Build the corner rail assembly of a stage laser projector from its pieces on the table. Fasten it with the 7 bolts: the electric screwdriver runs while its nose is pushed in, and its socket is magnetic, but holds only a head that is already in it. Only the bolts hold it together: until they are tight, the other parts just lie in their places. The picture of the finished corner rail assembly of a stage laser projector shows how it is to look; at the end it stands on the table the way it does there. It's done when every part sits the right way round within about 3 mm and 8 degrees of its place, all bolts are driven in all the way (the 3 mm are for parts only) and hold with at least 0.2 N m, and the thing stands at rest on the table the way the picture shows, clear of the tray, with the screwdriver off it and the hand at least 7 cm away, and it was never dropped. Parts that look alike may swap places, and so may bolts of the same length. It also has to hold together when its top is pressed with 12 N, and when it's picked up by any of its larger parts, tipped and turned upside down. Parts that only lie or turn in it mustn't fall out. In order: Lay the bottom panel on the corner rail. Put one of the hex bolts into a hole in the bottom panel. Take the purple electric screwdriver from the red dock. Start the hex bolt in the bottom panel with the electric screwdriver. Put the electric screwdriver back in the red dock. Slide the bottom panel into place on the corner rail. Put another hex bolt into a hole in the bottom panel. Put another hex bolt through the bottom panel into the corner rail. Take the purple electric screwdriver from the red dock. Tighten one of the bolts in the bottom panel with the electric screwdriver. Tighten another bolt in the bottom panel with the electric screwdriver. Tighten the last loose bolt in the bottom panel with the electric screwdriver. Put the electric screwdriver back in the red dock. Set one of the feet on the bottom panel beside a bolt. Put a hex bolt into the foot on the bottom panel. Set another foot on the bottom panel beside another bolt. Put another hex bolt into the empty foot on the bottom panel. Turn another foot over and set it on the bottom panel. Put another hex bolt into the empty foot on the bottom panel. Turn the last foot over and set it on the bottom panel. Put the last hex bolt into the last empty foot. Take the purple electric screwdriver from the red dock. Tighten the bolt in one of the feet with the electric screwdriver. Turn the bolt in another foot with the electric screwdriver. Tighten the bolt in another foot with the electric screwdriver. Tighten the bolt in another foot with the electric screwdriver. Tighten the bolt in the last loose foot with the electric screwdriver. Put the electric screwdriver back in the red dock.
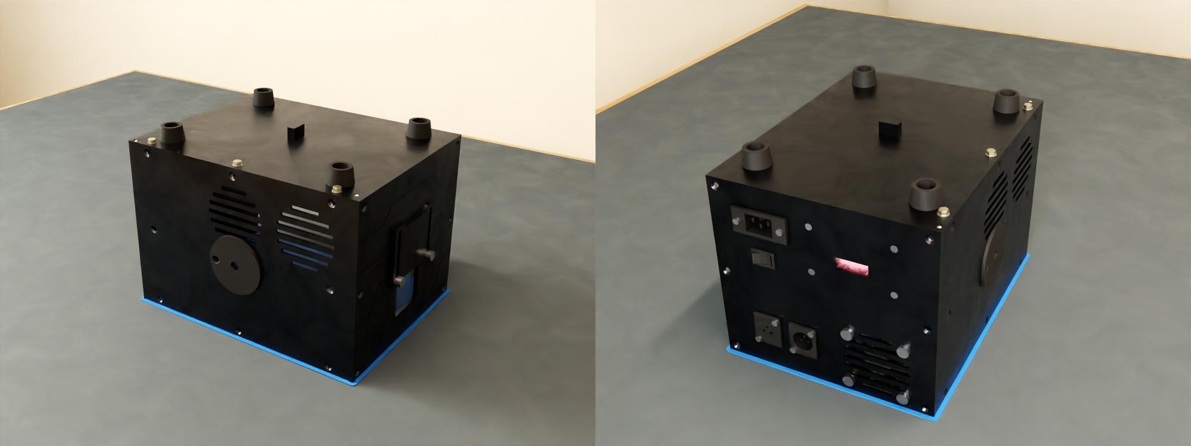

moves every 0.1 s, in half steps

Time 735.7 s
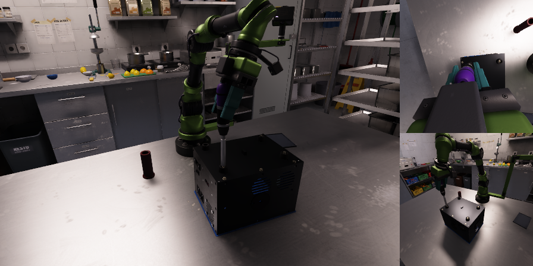C525 R511548374465592482461503592034e501509454

hold
hold
hold
hold
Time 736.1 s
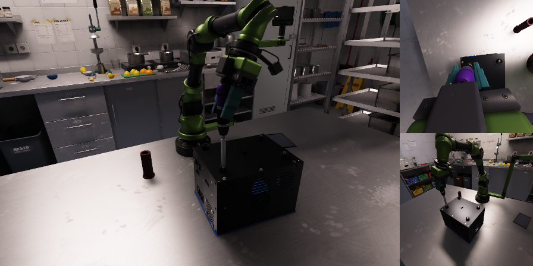C525 R511548374465592482461503592034e501509454

hold
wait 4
R500500500
R500496500
R500494500
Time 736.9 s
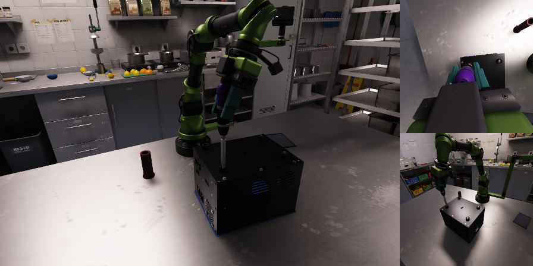C525 R511548374464592483461503592034e502510454

R498492501
hold
R499498498
R499502498
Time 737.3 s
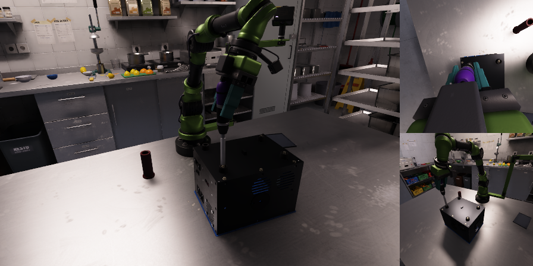C525 R511547374464592483461503592034e502510454

R500504500
R501504502
R500502500
R500504500
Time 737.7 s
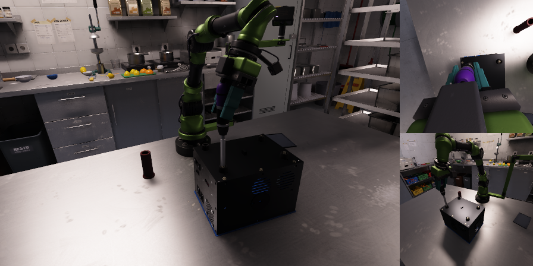C525 R511548374464592482461503592034e501509454

hold
hold
hold
hold
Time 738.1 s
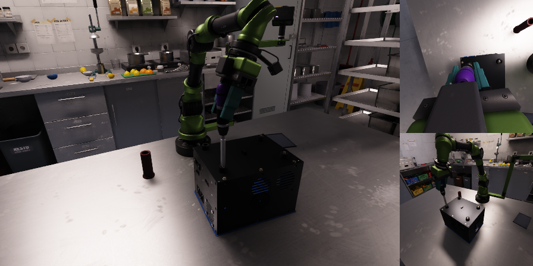C525 R511548374465592482461503592034e501509454

hold
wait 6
R500502500
R500500500
R500496500
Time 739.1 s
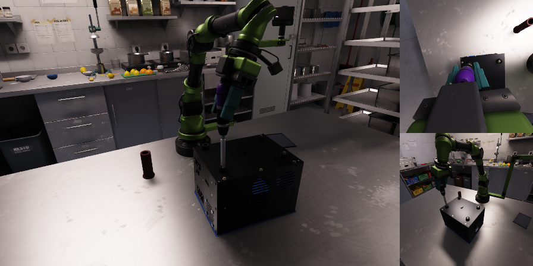C525 R511548374464592482461503592034e501509454

R499494498
R499494498
hold
R498500501
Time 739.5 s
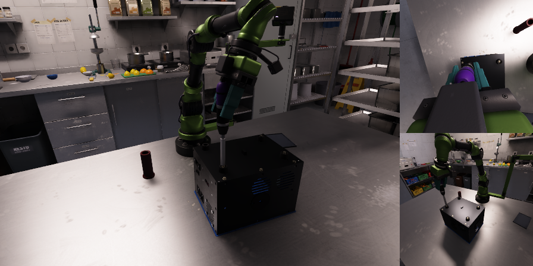C525 R511547374464592483461503592034e502510454

R498502501
R500504500
hold
R500502500
